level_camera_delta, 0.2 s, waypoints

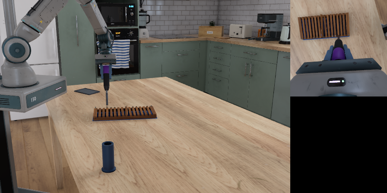R -208 337 1611, 5 92 -40, -99 -1 -13, 31. Base. Camera 513, 0 27 96, 100 0 0

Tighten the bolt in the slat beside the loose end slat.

R499503500500500500490
